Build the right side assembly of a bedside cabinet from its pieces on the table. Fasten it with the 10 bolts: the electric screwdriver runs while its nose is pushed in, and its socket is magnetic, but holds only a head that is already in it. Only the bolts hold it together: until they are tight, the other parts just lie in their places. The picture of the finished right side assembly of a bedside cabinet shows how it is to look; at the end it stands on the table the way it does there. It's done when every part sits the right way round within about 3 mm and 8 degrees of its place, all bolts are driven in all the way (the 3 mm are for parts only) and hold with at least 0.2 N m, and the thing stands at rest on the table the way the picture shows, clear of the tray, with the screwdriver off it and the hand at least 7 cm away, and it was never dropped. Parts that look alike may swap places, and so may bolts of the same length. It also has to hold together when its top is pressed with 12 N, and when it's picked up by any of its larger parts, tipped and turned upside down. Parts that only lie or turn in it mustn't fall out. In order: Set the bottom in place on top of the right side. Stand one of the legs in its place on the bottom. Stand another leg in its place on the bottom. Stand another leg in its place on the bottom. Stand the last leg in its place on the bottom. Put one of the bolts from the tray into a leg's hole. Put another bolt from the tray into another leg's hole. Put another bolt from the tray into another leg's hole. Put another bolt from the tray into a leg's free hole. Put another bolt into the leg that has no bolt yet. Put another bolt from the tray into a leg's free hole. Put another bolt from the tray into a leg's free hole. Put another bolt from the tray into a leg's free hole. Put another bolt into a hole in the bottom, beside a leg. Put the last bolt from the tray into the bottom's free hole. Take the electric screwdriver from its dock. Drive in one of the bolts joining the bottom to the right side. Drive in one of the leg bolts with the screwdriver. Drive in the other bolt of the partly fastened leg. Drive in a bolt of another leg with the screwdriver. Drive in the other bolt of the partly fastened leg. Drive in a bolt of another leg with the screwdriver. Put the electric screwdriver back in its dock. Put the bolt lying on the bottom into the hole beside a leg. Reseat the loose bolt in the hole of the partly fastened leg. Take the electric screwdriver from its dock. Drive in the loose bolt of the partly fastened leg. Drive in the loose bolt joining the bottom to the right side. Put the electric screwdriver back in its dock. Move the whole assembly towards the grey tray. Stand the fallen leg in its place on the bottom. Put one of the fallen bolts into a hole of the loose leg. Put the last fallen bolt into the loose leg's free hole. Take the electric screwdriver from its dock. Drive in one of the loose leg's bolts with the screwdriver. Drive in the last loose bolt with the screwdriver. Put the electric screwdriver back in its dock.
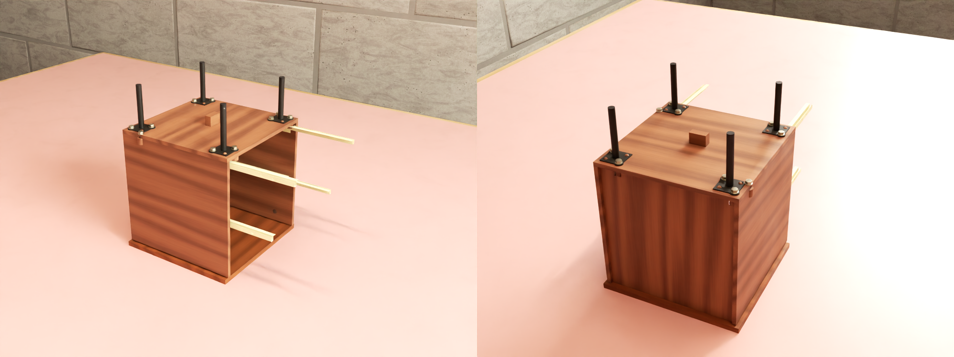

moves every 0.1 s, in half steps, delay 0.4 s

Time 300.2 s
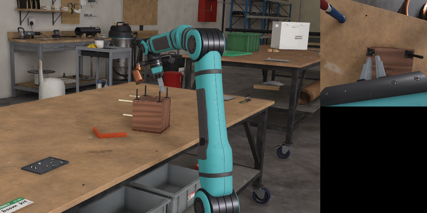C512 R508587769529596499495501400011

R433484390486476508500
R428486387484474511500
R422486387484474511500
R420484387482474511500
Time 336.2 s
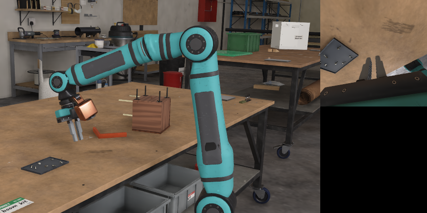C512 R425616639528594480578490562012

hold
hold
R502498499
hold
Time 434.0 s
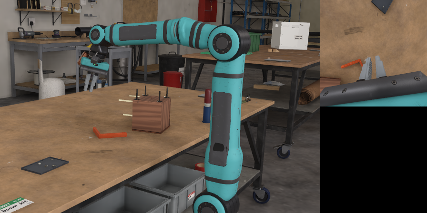C512 R427574678475597499408476470012

R435502381515482502500
R437508382517482502500
R440520386517480502500
R442536392517480502500
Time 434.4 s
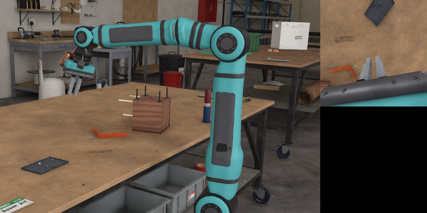C512 R415574658473596505412477458012

R445558403519478501500
R453578418521476501500
R463598433521476501500
R474614451519478501500
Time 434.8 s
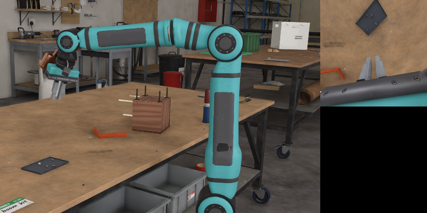C512 R404576638472595512417482447012

R485624467519480501500
R493628483516482500500
R498620494514484498500
R502598501512488499500
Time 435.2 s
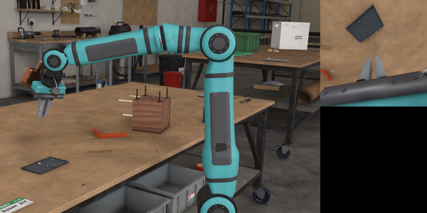C512 R395590624470593520426490434012

R503568503508492500500
R504534501
hold
hold
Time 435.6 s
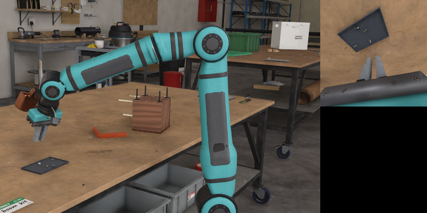C512 R393612620468591526433498426012

hold
hold
hold
hold
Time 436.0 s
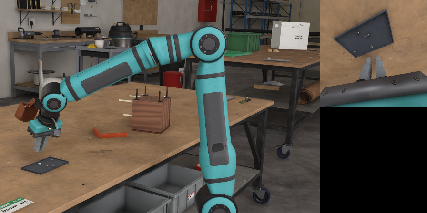C512 R394619621467590528435500424012

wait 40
R502498499
R502504501506500507500
R502510501515500517500
R502518501524500529500
R504522499533500539500
R503526497537500544500
R503526495537500544500
R501520496531498537500
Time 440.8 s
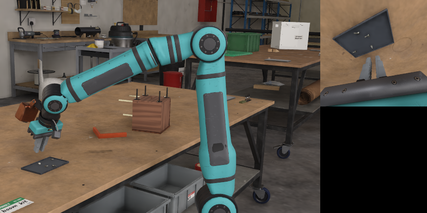C512 R394620621464588530435500424012

R501516498522498529500
R502514499
R504516501
R502514499502500501500
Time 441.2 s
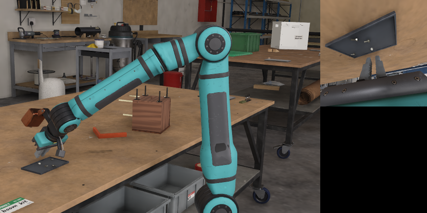C512 R394625620446570547435500424012

R502512499
R502508499
R502506501
hold
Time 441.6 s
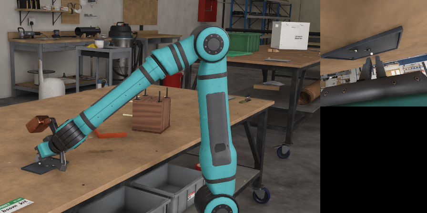C512 R394628620438558553435500424012

hold
hold
hold
hold
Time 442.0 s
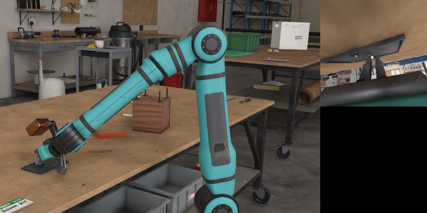C512 R394630620438557553435501424012

hold
R502498499500500500488
hold
hold
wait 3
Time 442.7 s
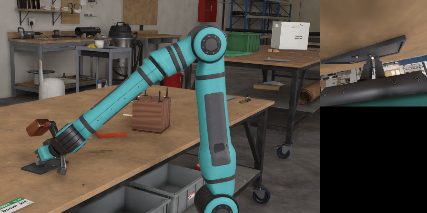C512 R394631620438557553435501424000

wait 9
R502496501500500500514
R502496501500500500512
hold
hold
hold
hold
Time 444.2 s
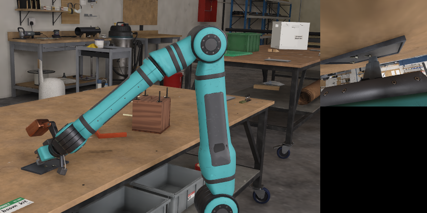C512 R394631620438558553435501424008

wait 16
R502496499
R502480499
R503460497498500499500
R503432497492500492500
R501412498483500482500
R500404500474502472500
R501406502469502463500
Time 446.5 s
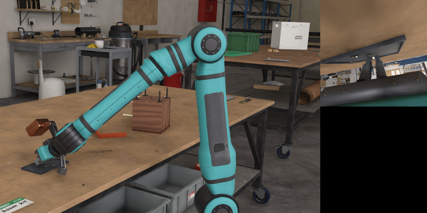C512 R394630620438558553435501424012

R497450505466500459500
R492506508466498459500
R491548511470498467500
R496556507476500473500
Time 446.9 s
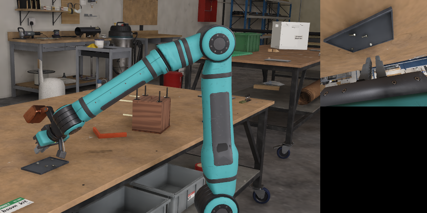C512 R394617619443567548435500424012

R502536501486500485500
hold
R504504501
hold
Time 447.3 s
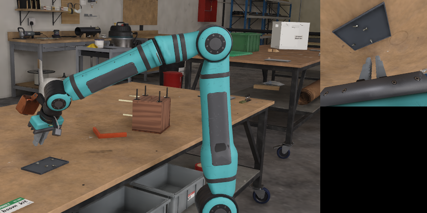C512 R392615621461586533435500424012

hold
hold
hold
hold
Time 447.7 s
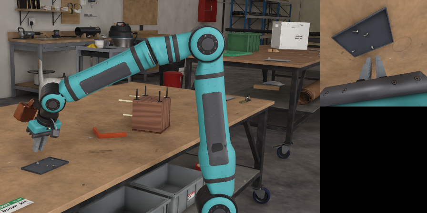C512 R393620621467590528435500424012

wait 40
R502500499504500505500
R502508499510498514500
R501516502519494526500
R499520502526492536500
R501522502530492542500
R502522499532492541500
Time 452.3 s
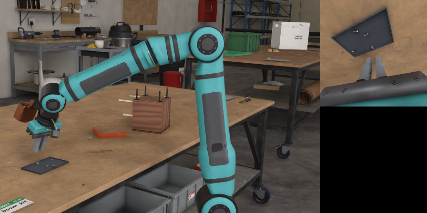C512 R392620621467590528435500424012

R503520497529492538500
R501516498525492531500
R501512496517494524500
R499512498
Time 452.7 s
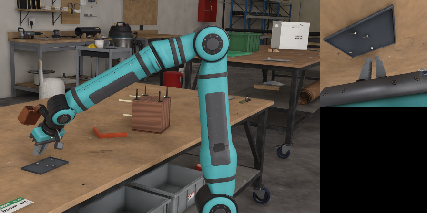C512 R392623621450578538438499422012

R500514500
R502514501
R502512501
R502508499
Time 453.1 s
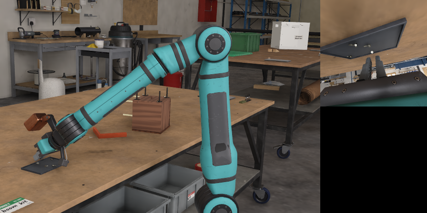C512 R392627621435560547442500419012

R502504499
R502502499
hold
hold
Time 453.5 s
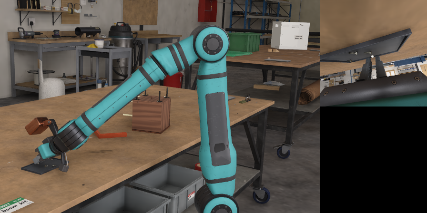C512 R392630621434558547442500418012

hold
R502500501500500500500
hold
hold
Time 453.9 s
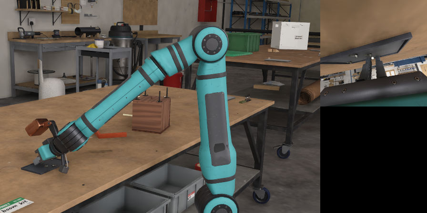C512 R392631620433558547442500418012

R502500501500500500488
hold
hold
R500500500
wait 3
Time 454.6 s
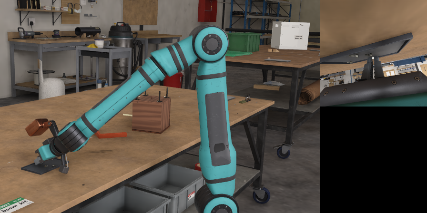C512 R392631620433558547442500418006

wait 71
R502498501
R504478501494500493500
R509452502486502487500
R525420516475508486500
R545404537467516492500
R562400560461526502500
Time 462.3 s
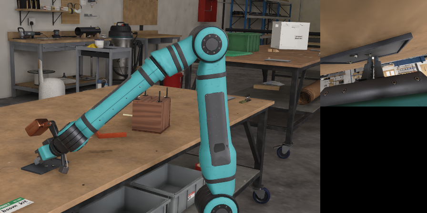C512 R392631620433558547442500418005

R569406572461532509500
R572412576462536512500
R575414577462538514500
R575412579462540514500
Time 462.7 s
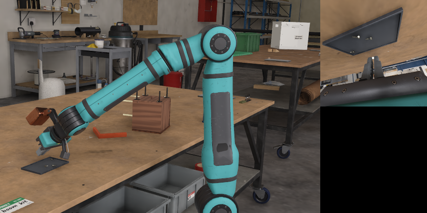C512 R395621623439567543439495421005

R576412581462540514500
R576416581462540514500
R574420581464540514500
R573422580464540512500
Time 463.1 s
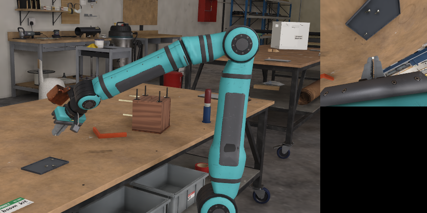C512 R407605635442573538426473439005

R571418578464542512500
R575420577463542510500
R577422578463544510500
R580428582463544510500
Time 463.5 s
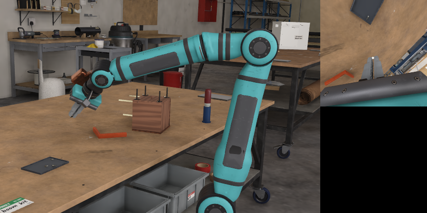C512 R420590649444576534418454466005

R582432588463546510500
R583442591463546508500
R585448593463548508500
R590462594462548506500
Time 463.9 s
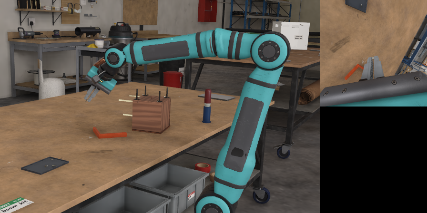C512 R433577663446579530417444498005

R594474595462550506500
R597488596464550506500
R597498596464550506500
R595508598466550503500
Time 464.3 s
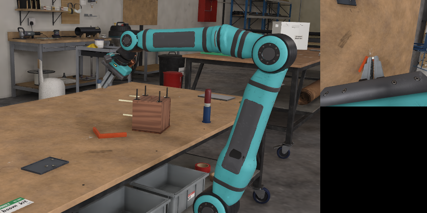C512 R447566678448582525425443533005

R596518600466550503500
R598528602465550501500
R601532603467548501500
R600536601467548501500
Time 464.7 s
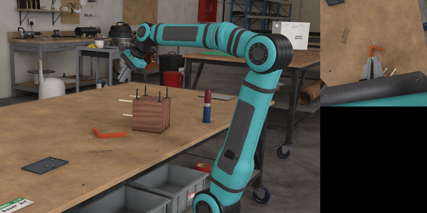C512 R463563694451584521442450565005

R600536599469546500500
R597534596469548500500
R595532597469548500500
R588536594468548498500
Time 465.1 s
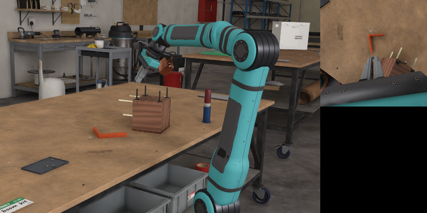C512 R480567711454587517466465587005

R583546591470546498500
R562562576476538496500
R540574557482530496500
R513574532489518497500
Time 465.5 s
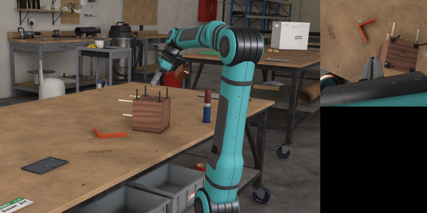C512 R497572728456589513493482598005

R494566516
R488542503
hold
hold
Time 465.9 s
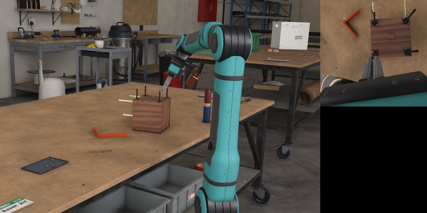C512 R508582742459591509516498599005

hold
hold
hold
hold
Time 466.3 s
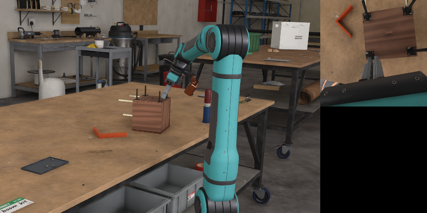C512 R507591744460591508520500598005

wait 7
R501500498
R501502498502500499500
R501504498
R501504498
R501504498
R501504498
R501504498
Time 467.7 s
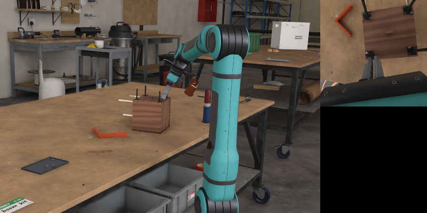C512 R507591744460591508520500598005

R501506498
R501508498
R501496498
hold
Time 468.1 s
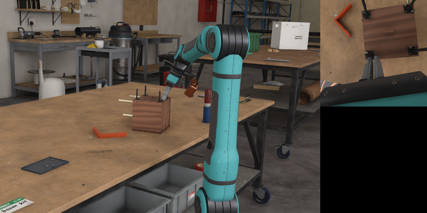C512 R507592744460591509520500598005

R499496498
hold
hold
hold
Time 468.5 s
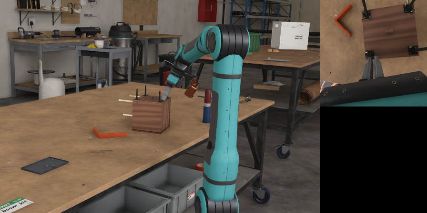C512 R508592744460591509520500598005

hold
R502498499
hold
R500500500
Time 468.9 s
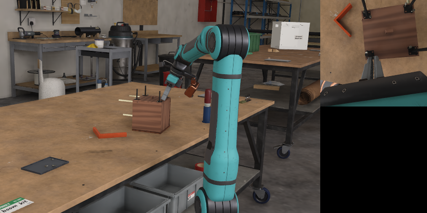C512 R507592744460591509520500598005

hold
R497500497
hold
R498500494
R500500494
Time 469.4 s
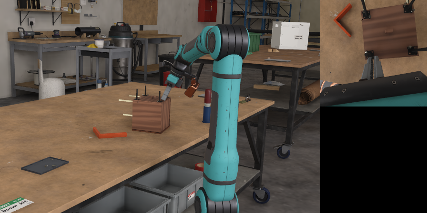C512 R508592744460591509520500598005

hold
R502498493
R503496495
R503498497
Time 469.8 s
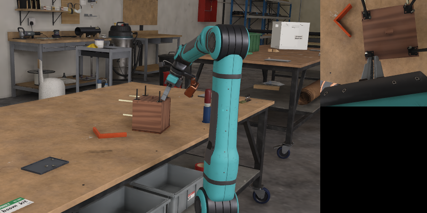C512 R507592744460591509520499598005

R504500499
hold
R504500501
hold
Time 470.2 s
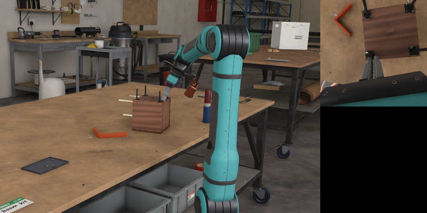C512 R507593744460591509520499598005

R500500500
hold
hold
R499498496
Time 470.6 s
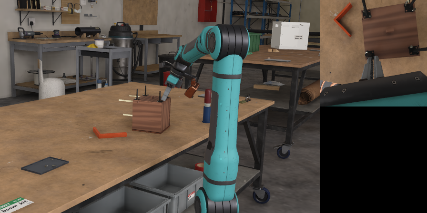C512 R508593744460591509520500598005

hold
hold
hold
hold
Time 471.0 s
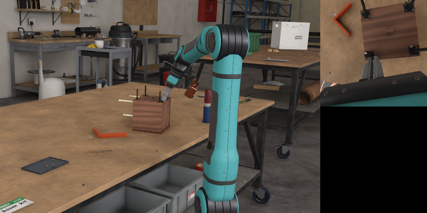C512 R508593744460591508520500598005

R501498498
R501500498
R501502498
R501504498
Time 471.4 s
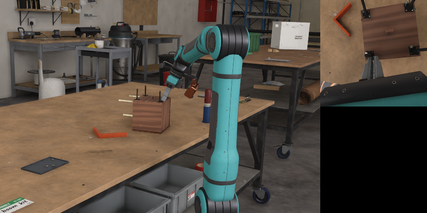C512 R507593744460591509520500598005

R501504498
R499496498
hold
hold
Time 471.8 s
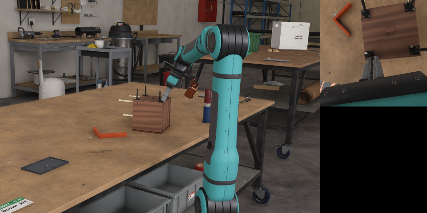C512 R507594744460591509520500598005

R501498498
hold
hold
hold
